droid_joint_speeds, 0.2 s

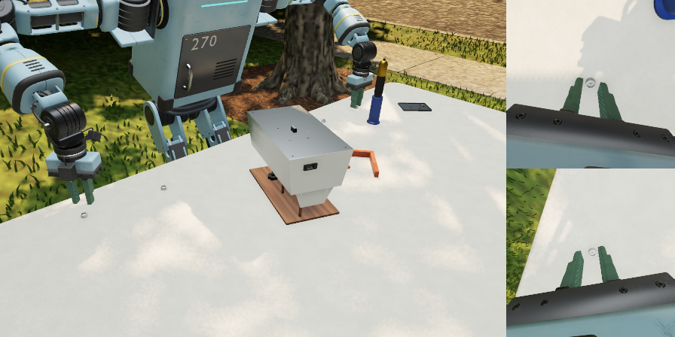R joints 84 99 -100 111 80 -55 -119, 272 -548 46, 0 1 -100, 72 69 0, 26. L joints 95 96 -113 105 81 -52 11, 274 564 19, 0 -1 -100, 1 -100 1, 26. Torso joints 451. Base. Camera 1162 -786 620, -64 58 -51, 66 75 1

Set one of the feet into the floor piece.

[0.00, 0.00, 0.00, 0.00, 0.00, 0.00, 0.00, 0.77, -0.02, -0.05, -0.02, -0.04, 0.01, 0.04, 0.00, 0.76, 0.000, 0.000, 0.000, 0.00]
